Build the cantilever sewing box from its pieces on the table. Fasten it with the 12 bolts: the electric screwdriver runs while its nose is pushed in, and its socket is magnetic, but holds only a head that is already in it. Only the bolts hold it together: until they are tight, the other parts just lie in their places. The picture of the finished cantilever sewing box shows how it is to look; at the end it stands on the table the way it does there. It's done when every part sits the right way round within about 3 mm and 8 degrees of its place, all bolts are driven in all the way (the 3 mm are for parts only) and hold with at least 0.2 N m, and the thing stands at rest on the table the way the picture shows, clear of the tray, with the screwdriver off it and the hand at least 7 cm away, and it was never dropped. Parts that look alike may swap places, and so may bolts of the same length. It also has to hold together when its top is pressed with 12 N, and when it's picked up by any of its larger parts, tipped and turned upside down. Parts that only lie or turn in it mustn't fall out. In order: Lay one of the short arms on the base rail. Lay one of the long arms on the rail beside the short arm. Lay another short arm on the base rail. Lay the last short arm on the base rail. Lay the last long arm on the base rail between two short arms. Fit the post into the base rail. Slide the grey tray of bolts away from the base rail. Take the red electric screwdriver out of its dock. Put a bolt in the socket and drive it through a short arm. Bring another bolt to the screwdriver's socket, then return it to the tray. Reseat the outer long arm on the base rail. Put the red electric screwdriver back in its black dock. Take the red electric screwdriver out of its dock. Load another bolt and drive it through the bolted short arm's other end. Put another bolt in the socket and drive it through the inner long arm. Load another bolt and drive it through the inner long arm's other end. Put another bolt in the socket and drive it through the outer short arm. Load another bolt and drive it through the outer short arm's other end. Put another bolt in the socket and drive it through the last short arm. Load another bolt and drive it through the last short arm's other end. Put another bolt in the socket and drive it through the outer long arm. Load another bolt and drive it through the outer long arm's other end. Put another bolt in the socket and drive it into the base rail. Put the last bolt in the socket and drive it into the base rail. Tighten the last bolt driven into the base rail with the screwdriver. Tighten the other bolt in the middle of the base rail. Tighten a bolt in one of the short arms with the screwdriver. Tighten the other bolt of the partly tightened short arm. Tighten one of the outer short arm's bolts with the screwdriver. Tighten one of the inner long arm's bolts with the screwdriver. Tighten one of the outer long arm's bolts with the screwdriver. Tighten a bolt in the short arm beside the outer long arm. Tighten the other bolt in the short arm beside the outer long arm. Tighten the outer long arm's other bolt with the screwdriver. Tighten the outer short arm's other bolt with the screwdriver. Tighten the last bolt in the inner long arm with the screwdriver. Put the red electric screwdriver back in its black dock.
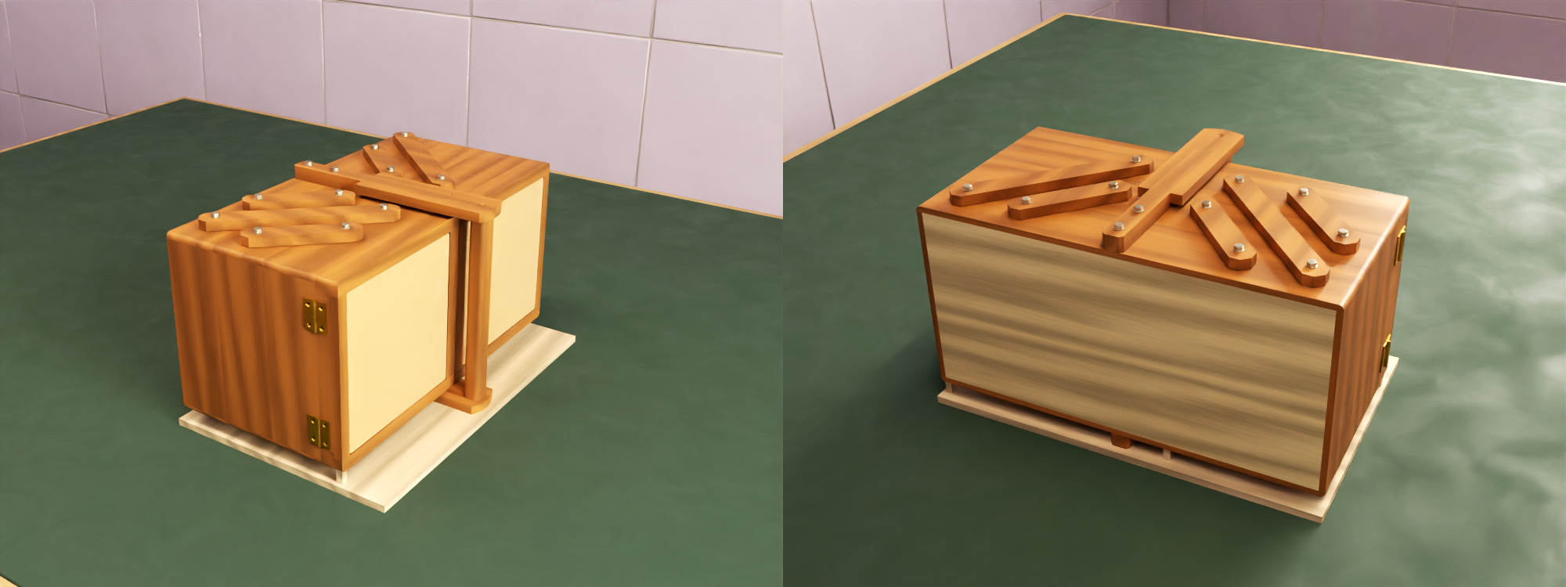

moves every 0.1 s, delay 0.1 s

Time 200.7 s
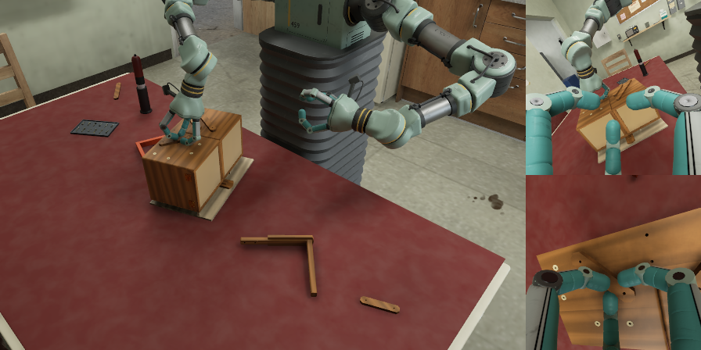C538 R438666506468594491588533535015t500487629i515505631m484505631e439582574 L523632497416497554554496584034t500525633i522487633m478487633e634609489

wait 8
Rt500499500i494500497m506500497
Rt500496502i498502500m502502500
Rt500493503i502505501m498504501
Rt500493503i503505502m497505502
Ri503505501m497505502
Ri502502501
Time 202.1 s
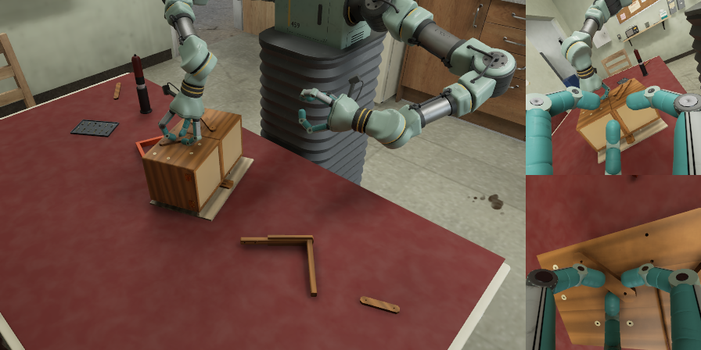C538 R438666506468594491588533535023t500480632i517510632m483508632e439582574 L523632497416497554554496584034t500525633i522487633m478487633e634609489

Rm498503501
Rt500498500i502501500m497504501
Ri503501500m496505501
Rm496504502
Rm496504502
Ri500501500
Ri499500500m496504503
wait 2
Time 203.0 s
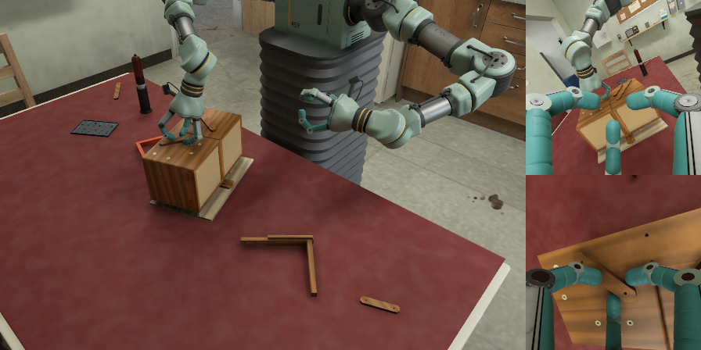C538 R438666506468594491588533535030t500477633i520512632m480512632e439582574 L523632497416497554554496584034t500525633i522487633m478487633e634609489

hold
Rm496503503
hold
Rm496503504
hold
hold
hold
hold
hold
hold
Rm495503503
hold
hold
hold
hold
hold
hold
hold
hold
hold
Rm494503503
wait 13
Rm495504503
hold
hold
hold
hold
hold
Rm496503503
hold
hold
hold
hold
hold
hold
hold
hold
hold
hold
hold
hold
Ri501500500m495503503
R500498501 L501500500498500500500
R500494501t500499500 L503502498496501499500
R500484501i501501500m494504503 L507505493491502499500
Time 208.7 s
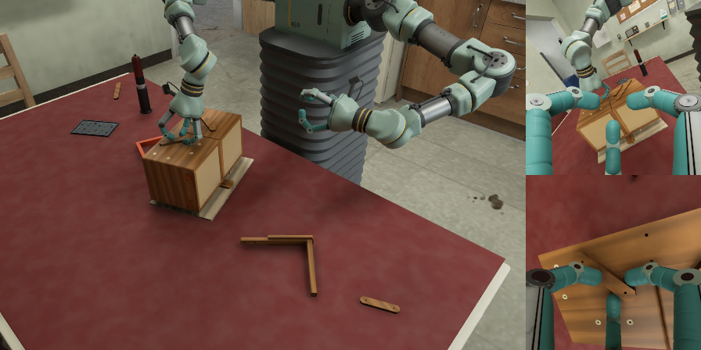C538 R438666506469595491588533535030t500477633i520512632m480512633e439582574 L523632497416497554554496584034t500525633i522487633m478487633e634609489

R500472501 L511508487485503498500
R500465501t500499500i501501500m499500499 L515511482480504497500
R500465502t500499500m503498498 L519513479477505496500
R500473502 L521515477476506495500
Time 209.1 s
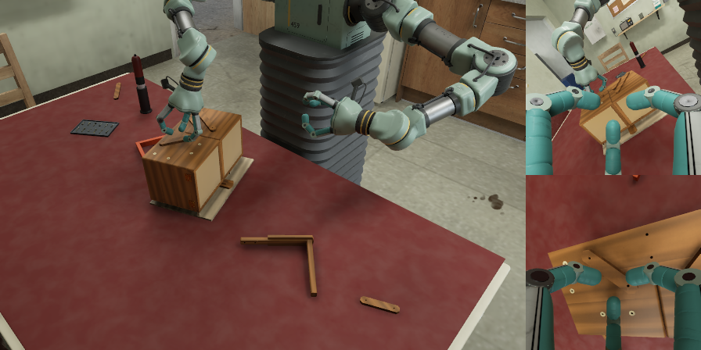C538 R438660506468594491588533535036t500476633i521512633m475515635e439578575 L526634493417505556556506583034t500525633i522487633m478487633e635608489

Rm503498498 L522516475476506494500
L522516474476507493500
R500496501 L523516473476507492500
L524517472476508491500
